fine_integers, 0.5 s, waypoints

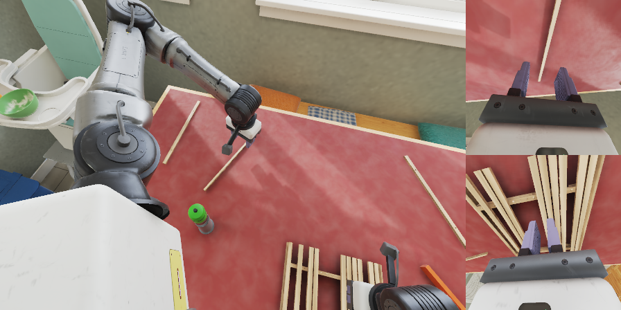R 435 -71 89, 1 1 -100, 88 -47 0, 16. L 301 412 85, 7 5 -100, -61 79 0, 46. Base. Head 76 62. Camera 176 63 646, 12 46 -88, 97 -24 0
43531,-7087,8918,-26894,-16219,-152,1558,30052,41152,8468,-9804,28936,428,4564,0,0,0,13241,10755

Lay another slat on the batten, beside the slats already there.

43549,-7095,8927,-26893,-16219,-149,1558,31302,42723,1634,-10084,29754,-40,1792,-13,-13,-1,13217,10758
